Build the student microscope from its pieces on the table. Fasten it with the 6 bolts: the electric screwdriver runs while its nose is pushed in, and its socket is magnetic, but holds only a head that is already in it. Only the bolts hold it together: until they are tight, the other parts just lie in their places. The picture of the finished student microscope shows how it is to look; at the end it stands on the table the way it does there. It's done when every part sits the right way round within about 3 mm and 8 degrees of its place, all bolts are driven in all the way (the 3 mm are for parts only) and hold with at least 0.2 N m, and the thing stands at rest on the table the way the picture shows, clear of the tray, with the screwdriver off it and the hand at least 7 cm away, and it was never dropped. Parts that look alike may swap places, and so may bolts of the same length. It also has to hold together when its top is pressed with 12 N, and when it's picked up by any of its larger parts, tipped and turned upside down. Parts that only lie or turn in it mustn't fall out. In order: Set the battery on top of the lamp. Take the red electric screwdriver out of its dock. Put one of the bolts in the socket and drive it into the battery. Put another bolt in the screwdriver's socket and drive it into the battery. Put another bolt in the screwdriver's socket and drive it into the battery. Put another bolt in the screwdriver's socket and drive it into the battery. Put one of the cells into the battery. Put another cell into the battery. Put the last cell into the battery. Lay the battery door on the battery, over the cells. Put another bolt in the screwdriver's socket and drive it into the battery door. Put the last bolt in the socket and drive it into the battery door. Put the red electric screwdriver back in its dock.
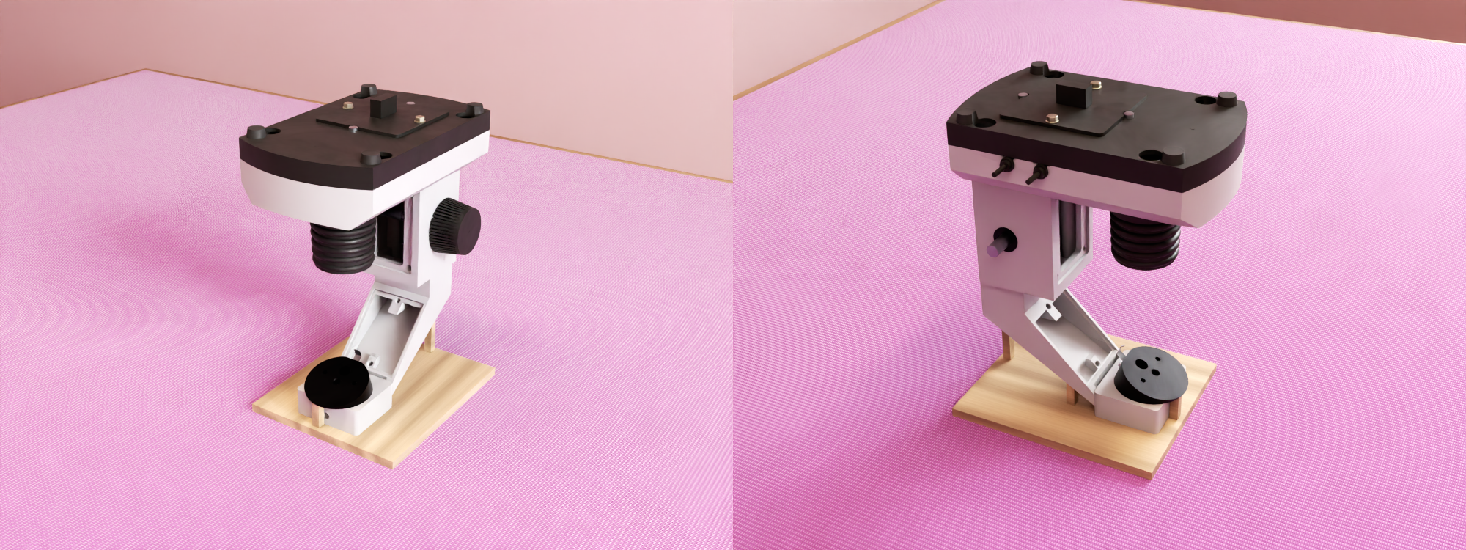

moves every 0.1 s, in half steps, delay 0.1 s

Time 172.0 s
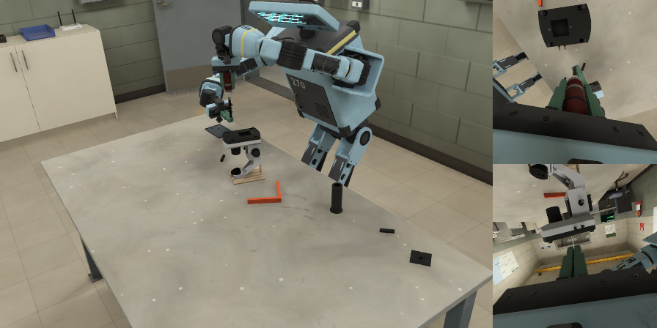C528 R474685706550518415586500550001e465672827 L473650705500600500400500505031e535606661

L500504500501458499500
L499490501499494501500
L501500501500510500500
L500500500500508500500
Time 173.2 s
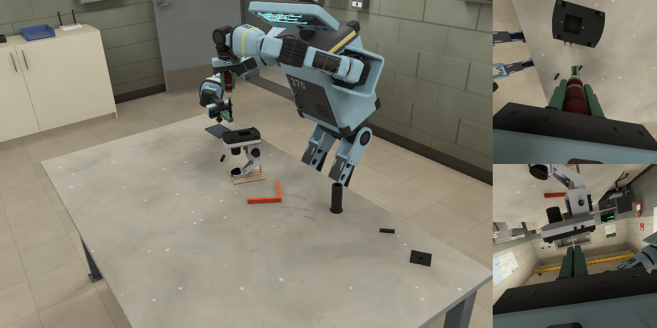C528 R474685706549518415586500550002e464672827 L474650705500600500402500479031e536604661

L500496500
hold
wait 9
R500502500500500500514
R500502500500500500512
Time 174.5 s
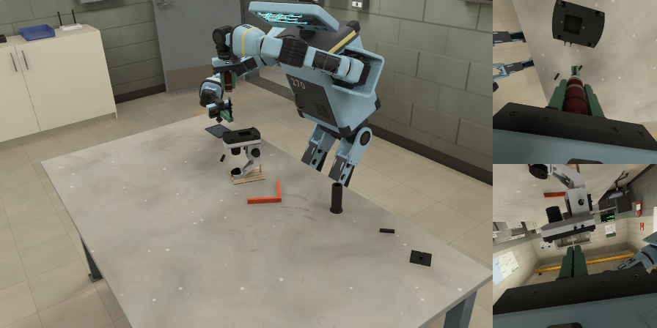C528 R474685706549518415586500550002e465673827 L474650705500600500402500479031e536604661

hold
hold
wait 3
R498498504 L500498500
R494498514501500501500 L501494499500502500500
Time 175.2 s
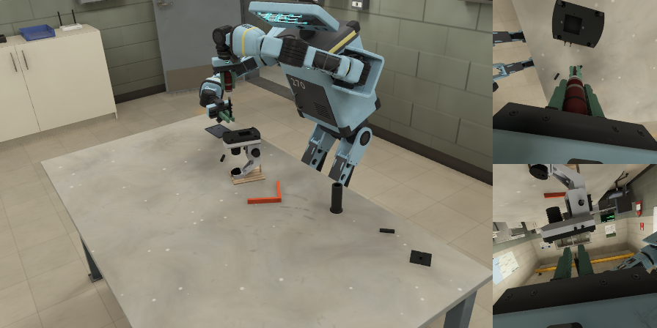C528 R474686706549518415586500550014e465673827 L473649705500600500402500479031e536604661

R489498526501500504500 L502488496500504500500
R483504544502498511500 L509484486500512500500
R479514564507494520500 L523484472500526500500
R477528579511492533503 L534488454499542501500
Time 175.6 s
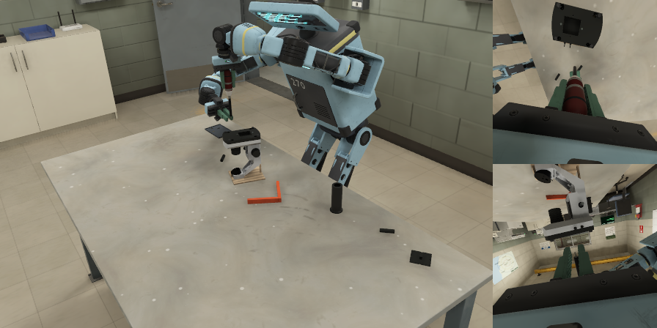C528 R471686711549521415586503551014e465671832 L474648704500600501401500484031e537603660

R479540588514488546500 L546494437500554500500
R481548595518484551494 L552498429500562500500
R479548599518482551500 L554500425499566499500
R479550599518480551500 L554502425499568499500
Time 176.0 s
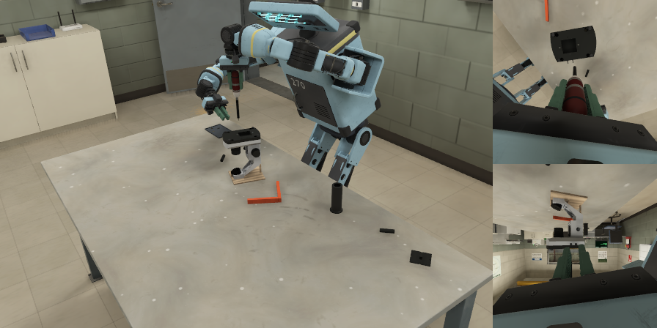C528 R467693730546544423578523559011e468662845 L483646692499600500402499521031e545605647

R479550599521476551500e520456546 L552504426500568500500e557518438
R479550599523472549500 L546510435501564499500
R479548599524470545500 L538518447500560497500
R477550601525470542500 L526526463499550499500
